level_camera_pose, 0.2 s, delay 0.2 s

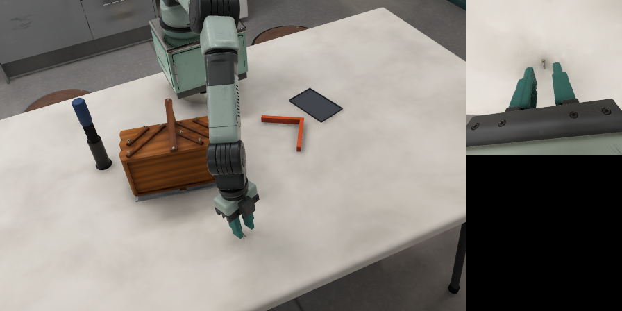R -45 888 642, 9 99 -10, 73 0 68, 27. Camera 920, -5 70 71, 100 8 0
R489722411509599490573500568027

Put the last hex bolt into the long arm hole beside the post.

R489726411510599491570500572014
